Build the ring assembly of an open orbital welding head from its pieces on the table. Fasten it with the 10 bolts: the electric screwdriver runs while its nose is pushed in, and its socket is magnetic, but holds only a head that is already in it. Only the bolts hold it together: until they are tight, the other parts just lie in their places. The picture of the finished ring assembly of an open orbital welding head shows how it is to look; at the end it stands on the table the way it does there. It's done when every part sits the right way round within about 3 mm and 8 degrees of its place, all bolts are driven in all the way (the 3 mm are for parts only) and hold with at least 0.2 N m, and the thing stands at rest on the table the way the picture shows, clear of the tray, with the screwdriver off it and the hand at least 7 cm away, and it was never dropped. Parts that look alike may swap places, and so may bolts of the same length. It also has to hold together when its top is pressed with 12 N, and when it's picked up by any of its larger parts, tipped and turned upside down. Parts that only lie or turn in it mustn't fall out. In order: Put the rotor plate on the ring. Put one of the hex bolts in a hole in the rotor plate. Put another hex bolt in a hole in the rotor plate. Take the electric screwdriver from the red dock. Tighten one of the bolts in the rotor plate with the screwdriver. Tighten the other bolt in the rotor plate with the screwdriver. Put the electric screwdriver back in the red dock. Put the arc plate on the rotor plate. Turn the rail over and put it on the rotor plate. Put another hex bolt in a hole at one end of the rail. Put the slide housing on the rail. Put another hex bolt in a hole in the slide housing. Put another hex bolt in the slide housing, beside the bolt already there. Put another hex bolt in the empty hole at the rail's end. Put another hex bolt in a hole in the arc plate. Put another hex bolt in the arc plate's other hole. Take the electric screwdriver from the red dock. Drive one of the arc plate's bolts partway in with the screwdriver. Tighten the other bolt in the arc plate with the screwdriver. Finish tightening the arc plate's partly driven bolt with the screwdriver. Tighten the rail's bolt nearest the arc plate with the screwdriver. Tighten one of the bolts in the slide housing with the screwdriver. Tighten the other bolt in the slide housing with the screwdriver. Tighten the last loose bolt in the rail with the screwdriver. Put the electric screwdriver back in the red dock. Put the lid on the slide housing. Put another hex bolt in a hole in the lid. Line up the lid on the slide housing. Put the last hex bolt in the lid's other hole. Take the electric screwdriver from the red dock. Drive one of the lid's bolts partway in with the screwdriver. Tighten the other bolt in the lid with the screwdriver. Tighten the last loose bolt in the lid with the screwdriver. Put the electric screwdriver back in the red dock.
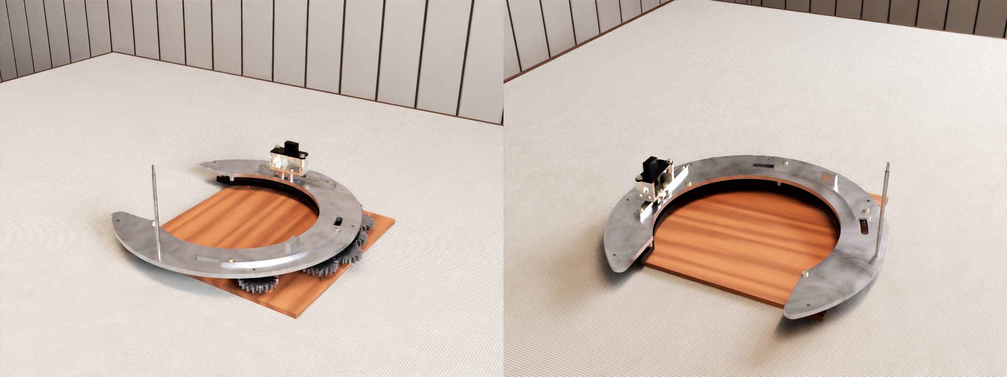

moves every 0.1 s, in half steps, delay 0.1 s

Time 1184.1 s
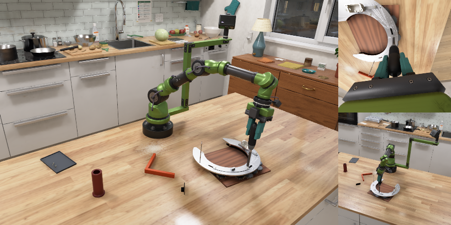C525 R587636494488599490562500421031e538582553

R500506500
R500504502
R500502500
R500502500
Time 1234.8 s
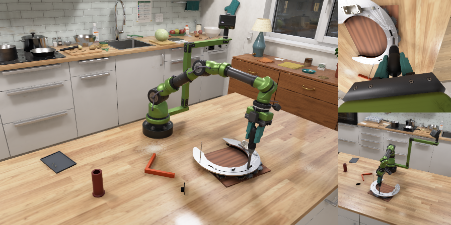C525 R587640494488599491560500420031e539583554

R500512500
hold
hold
R498514500
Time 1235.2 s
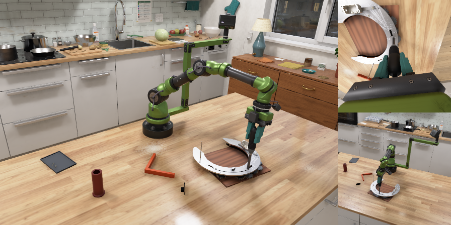C525 R587640494488599491561500421031e539583555

hold
hold
R500512500
hold
hold
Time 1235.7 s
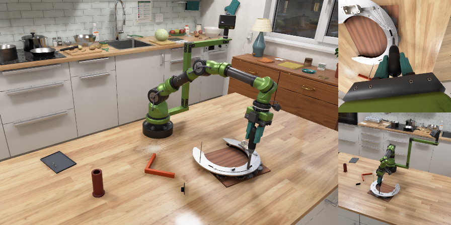C525 R587640494488599491560500420031e539583555

hold
hold
hold
hold
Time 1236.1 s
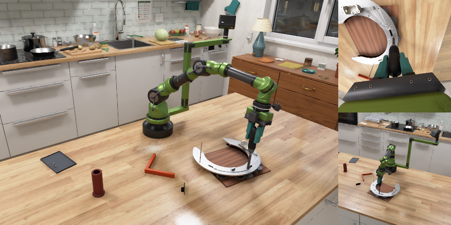C525 R587640494488599491560500420031e539583555

hold
hold
hold
hold
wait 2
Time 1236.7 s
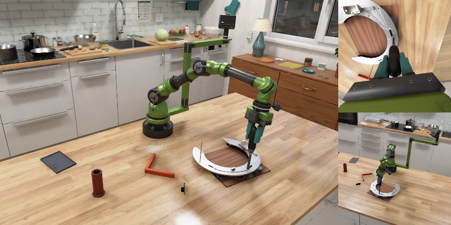C525 R587640494488599491560500420031e539583555

hold
hold
hold
hold
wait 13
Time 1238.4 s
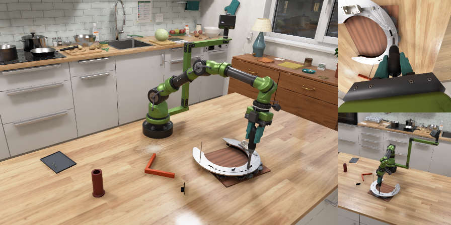C525 R587640494488599491560500420031e539583555

hold
hold
hold
hold
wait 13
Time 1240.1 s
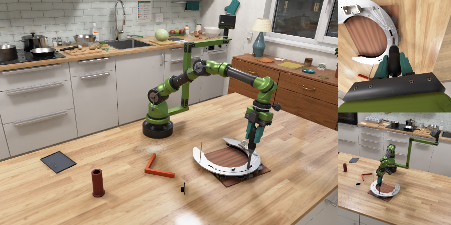C525 R587640494488599491560500420031e539583555

hold
hold
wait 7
R500508498
R500502498
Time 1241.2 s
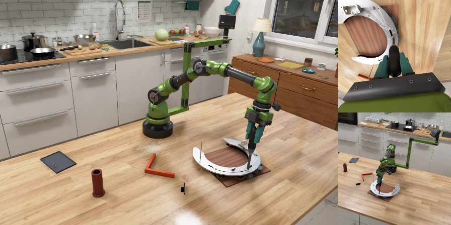C525 R587640494488599491560500420031e539583555

R500490500
R500476500
R502458504
R505446510
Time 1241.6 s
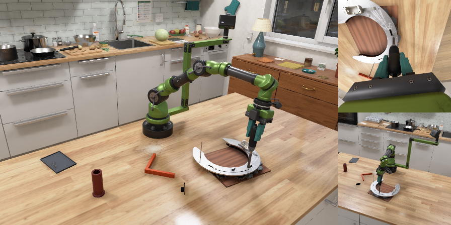C525 R588636494488599491560500420031e539583554

R518450527
R528458548
R537474565
R543490572
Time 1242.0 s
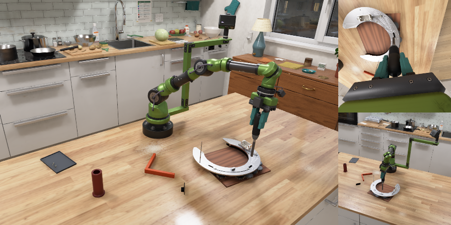C525 R592626502488599491560500420031e540583556

R541502569
R537506563
R530514552502500500500
R523522544
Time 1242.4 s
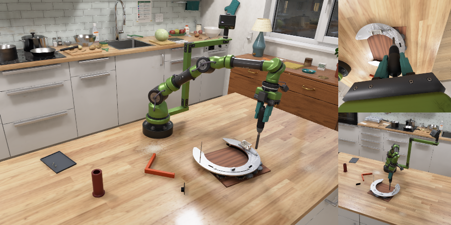C525 R601627517488599491560500420031e543582564

R514528529
R509528515500500500500
R504522504
R500516502
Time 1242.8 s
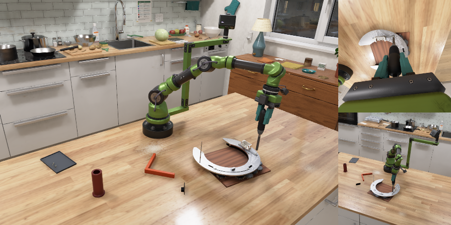C525 R604633522487599491560500420031e545582568

hold
R500500500
hold
hold
hold
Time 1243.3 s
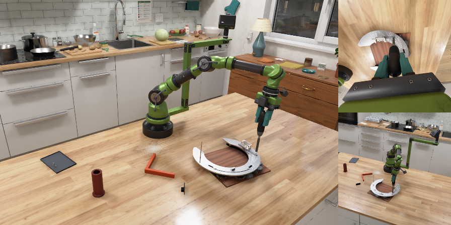C525 R604635522488599491560500420031e545581568

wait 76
R498502498
R496504498
R498506498
R500506500
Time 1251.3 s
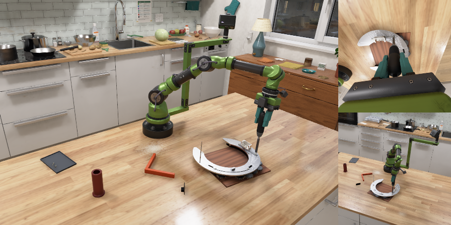C525 R604635521488599491560500420031e544581568

R500508500
R500506500
R500504500
hold
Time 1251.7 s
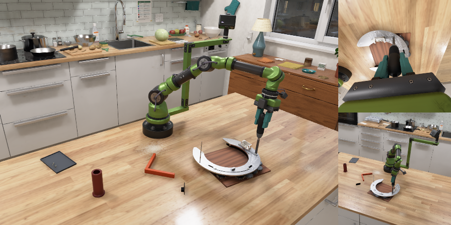C525 R604637521488599491560500420031e545581568

R500502500
hold
R502502502
hold
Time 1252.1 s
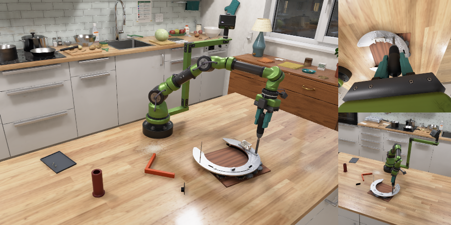C525 R604637522488599492560500420031e544581568

hold
hold
hold
hold
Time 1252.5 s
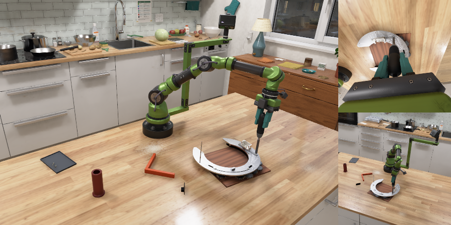C525 R604637522488599491560500420031e545581568

hold
hold
R500504500
R500508500
